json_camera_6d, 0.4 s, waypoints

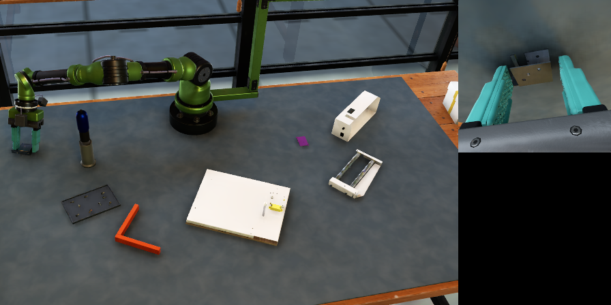R -650 -19 1757, -12 94 30, 99 14 -4, 52. Camera 1243, 7 -73 -68
{"arm": {"position": [-0.650, -0.019, 1.757], "rotation": [0.083, -0.295, 0.952, 0.989, 0.142, -0.042], "gripper": 0.052}}

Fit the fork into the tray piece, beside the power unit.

{"arm": {"position": [-0.650, -0.020, 1.757], "rotation": [0.083, -0.295, 0.952, 0.989, 0.143, -0.042], "gripper": 0.008}}
